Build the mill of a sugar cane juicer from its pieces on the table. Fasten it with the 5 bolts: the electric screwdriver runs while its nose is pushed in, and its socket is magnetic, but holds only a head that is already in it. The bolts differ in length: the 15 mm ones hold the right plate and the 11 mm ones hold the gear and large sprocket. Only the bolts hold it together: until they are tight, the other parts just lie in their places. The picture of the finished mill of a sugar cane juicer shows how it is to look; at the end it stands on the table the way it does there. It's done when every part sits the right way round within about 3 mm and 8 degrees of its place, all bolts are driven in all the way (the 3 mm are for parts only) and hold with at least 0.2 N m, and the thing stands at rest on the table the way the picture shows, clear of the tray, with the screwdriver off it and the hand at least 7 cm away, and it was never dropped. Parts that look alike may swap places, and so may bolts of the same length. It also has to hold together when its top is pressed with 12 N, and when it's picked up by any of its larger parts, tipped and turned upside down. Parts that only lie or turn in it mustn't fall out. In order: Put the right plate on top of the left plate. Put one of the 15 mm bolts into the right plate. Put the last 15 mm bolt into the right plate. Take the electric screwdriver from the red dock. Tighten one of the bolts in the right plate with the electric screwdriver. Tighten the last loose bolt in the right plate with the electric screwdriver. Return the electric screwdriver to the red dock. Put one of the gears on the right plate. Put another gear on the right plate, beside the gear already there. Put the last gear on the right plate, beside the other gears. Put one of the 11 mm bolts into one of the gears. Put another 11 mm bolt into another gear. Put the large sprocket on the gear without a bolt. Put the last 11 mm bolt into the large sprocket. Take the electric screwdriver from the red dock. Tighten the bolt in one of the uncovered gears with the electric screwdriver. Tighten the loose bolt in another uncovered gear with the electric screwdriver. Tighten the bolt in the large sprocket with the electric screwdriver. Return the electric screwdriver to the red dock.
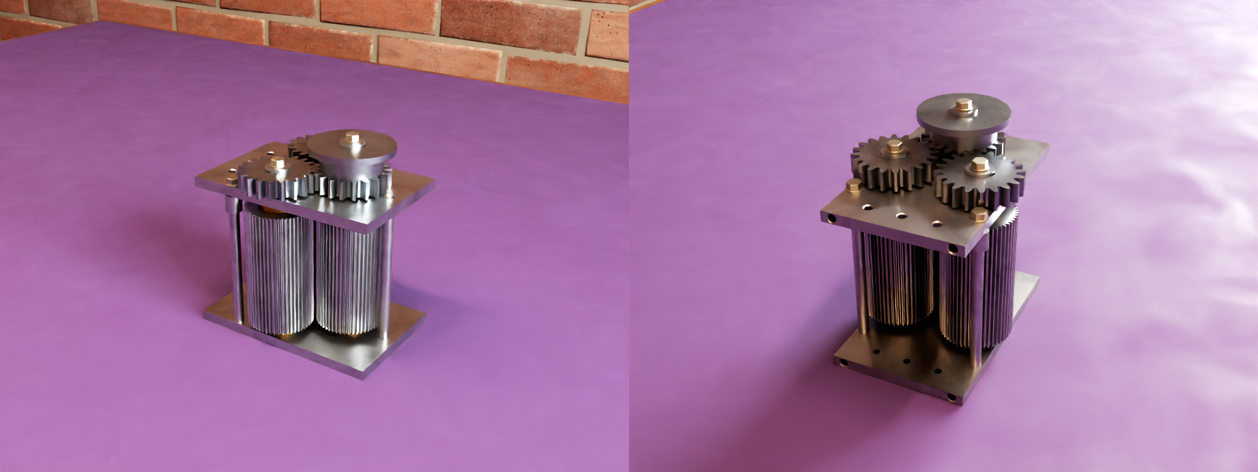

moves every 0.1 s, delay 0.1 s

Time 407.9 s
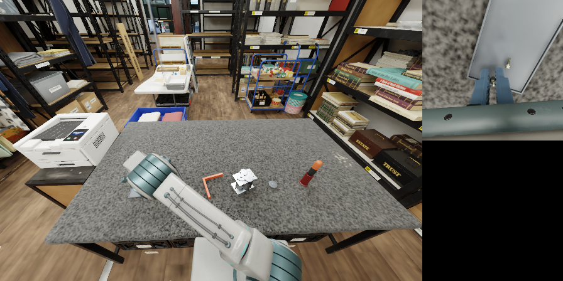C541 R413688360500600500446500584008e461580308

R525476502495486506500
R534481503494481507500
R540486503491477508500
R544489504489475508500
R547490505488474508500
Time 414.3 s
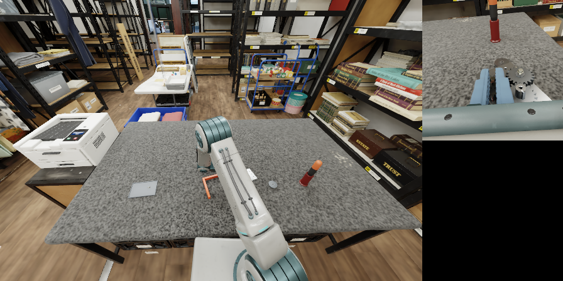C541 R547662375597523502502499400008e501569338

R500502500
R500502500
R500502500
hold
R500502500
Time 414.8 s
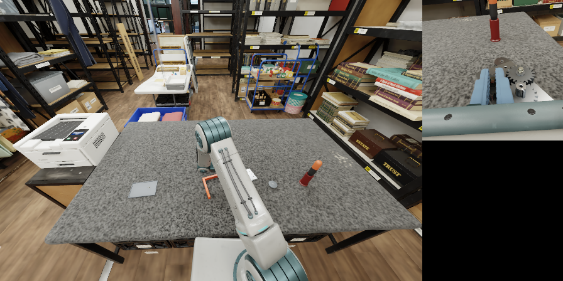C541 R547663375597523502502499400008e501570338

hold
R500502500
hold
hold
hold
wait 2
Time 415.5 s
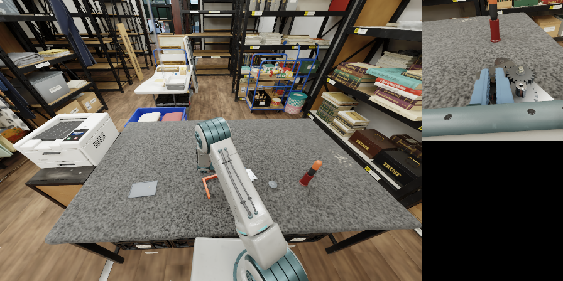C541 R547664375597522502502499400008e501571338

hold
hold
hold
Re485502493
hold
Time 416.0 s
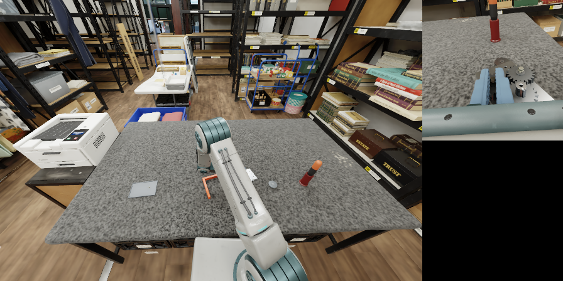C541 R547664375597522502502499400008e501571338

hold
hold
hold
hold
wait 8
R500502500500500501514
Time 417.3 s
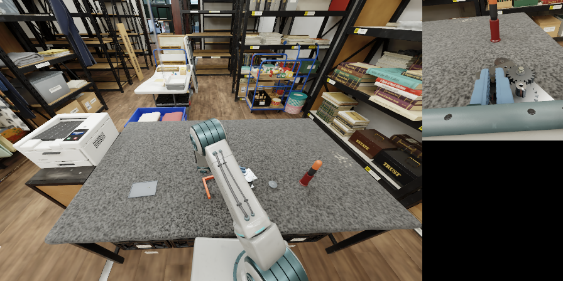C541 R547663375597522502502499400008e497571337

R500502500500500501511
hold
R500499500
hold
R500499500
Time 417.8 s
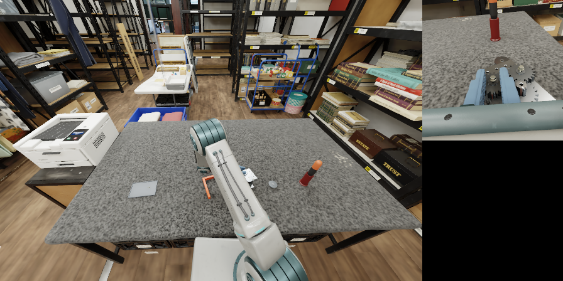C541 R547664375597523502502499400019e497571337

R500499500
hold
hold
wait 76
R500498500
R498491500
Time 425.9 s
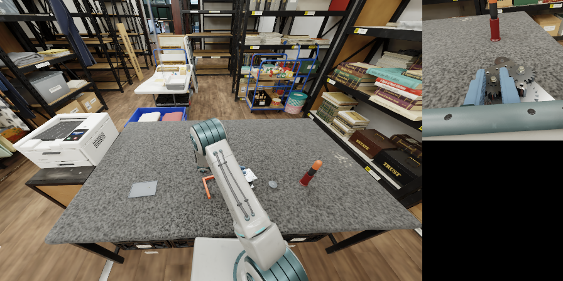C541 R547664375597523502502499400019e497571336

R497484500500501501540
R500482499500503503540
R505486499500506507540
R512495499501509512520
R518504499502513516500
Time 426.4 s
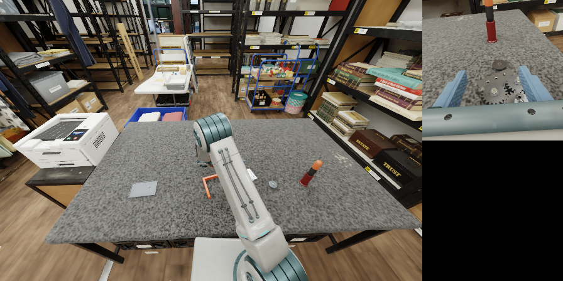C541 R548657375595532495495499400079e503562333

R523509497503516519500
R526511496504517521500
R528512496505517522500
R529512497507518522500
R529512498508518521500
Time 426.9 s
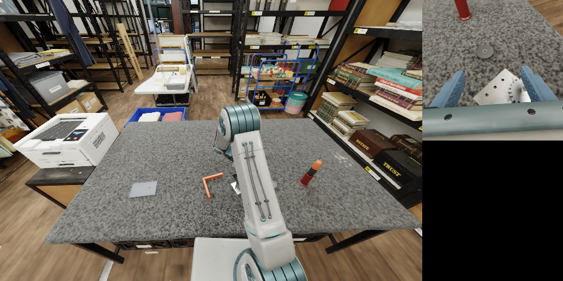C541 R560662373575561475469499405079e518557334

R528512497510518521500
R527513496511517520500
R527513496512518519500
R525513496513518518500
R525513496515518518500
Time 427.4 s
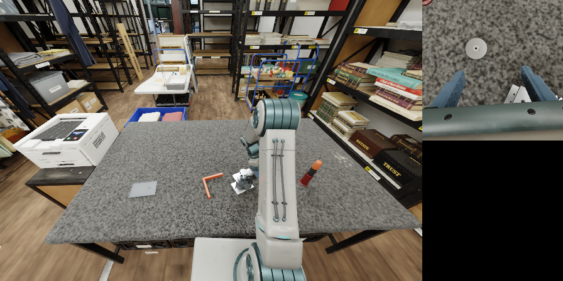C541 R575669371536589471438500422079e545551331

R526514496516517517500
R527514497516517515500
R526515498516517514500
R523516499516515512500
R518519498513512508500
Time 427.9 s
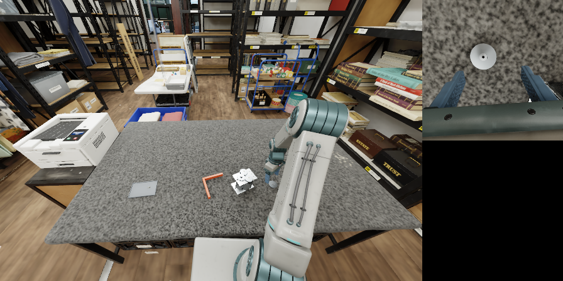C541 R587676369507599490419500442079e562549325

R511522499508507505500
R504520499504503503500
R501515499
R499507499
hold
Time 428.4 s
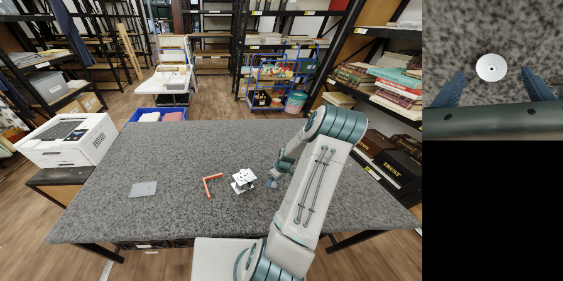C541 R591685369500600500414500449079e573553323

R500500500
hold
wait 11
R500502500
R501508500
R502513500
